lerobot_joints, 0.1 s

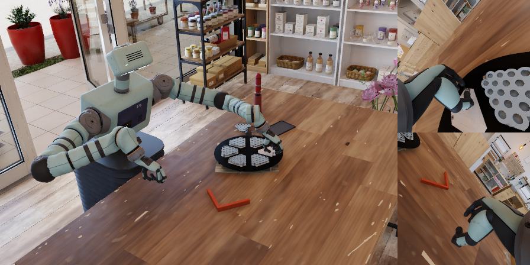R joints 56 85 -23 130 97 -91 77, 504 -260 147, 0 0 -100, 98 18 0, 18, tips 14 18 91, 14 60 92, 5 36 62. L joints 70 52 -38 79 69 -93 76, 697 287 37, -4 1 -100, -96 -26 3, 8, tips 14 -25 91, 15 -54 92, 5 -36 62. Torso joints 124. Base. Camera 1402 -1101 1007, -55 68 -48, 80 59 -7
{"right_j1.pos": 56.3, "right_j2.pos": 85.2, "right_j3.pos": -23.0, "right_j4.pos": 129.7, "right_j5.pos": 97.2, "right_j6.pos": -91.3, "right_j7.pos": 76.6, "right_grip.pos": 22, "right_thumb_x.pos": 13.8, "right_thumb_y.pos": 17.9, "right_thumb_z.pos": 90.7, "right_index_x.pos": 14.1, "right_index_y.pos": 60.3, "right_index_z.pos": 91.8, "right_middle_x.pos": 5.4, "right_middle_y.pos": 36.5, "right_middle_z.pos": 62.4, "left_j1.pos": 69.6, "left_j2.pos": 51.6, "left_j3.pos": -37.5, "left_j4.pos": 79.4, "left_j5.pos": 69.0, "left_j6.pos": -92.6, "left_j7.pos": 76.1, "left_grip.pos": 9, "left_thumb_x.pos": 14.4, "left_thumb_y.pos": -25.1, "left_thumb_z.pos": 90.8, "left_index_x.pos": 14.8, "left_index_y.pos": -54.0, "left_index_z.pos": 91.5, "left_middle_x.pos": 5.1, "left_middle_y.pos": -36.4, "left_middle_z.pos": 62.2, "t1.pos": 124.4, "forward.pos": 0.0, "left.pos": 0.0, "turn_left.pos": 0.0}

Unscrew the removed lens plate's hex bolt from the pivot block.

{"right_j1.pos": 56.3, "right_j2.pos": 85.2, "right_j3.pos": -23.0, "right_j4.pos": 129.7, "right_j5.pos": 97.1, "right_j6.pos": -91.3, "right_j7.pos": 76.6, "right_grip.pos": 23, "right_thumb_x.pos": 13.5, "right_thumb_y.pos": 17.6, "right_thumb_z.pos": 90.5, "right_index_x.pos": 14.2, "right_index_y.pos": 60.4, "right_index_z.pos": 91.7, "right_middle_x.pos": 5.4, "right_middle_y.pos": 36.5, "right_middle_z.pos": 62.5, "left_j1.pos": 67.9, "left_j2.pos": 53.6, "left_j3.pos": -34.9, "left_j4.pos": 77.3, "left_j5.pos": 75.6, "left_j6.pos": -81.9, "left_j7.pos": 49.8, "left_grip.pos": 9, "left_thumb_x.pos": 14.5, "left_thumb_y.pos": -25.1, "left_thumb_z.pos": 90.8, "left_index_x.pos": 14.7, "left_index_y.pos": -54.5, "left_index_z.pos": 91.5, "left_middle_x.pos": 5.1, "left_middle_y.pos": -36.5, "left_middle_z.pos": 62.4, "t1.pos": 124.4, "forward.pos": 0.0, "left.pos": 0.1, "turn_left.pos": 0.0}
